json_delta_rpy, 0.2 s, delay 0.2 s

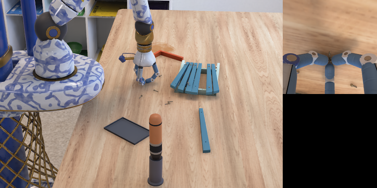R 368 219 4, 0 0 -100, 31 95 0, 9, tips 0 -12 132, 11 6 133, -11 6 133. Base. Camera 485 -1508 903, -6 87 -48, 100 7 0

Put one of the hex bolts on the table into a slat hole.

{"arm": {"position": {"x": 0.0, "y": 0.1, "z": -1.3}}}
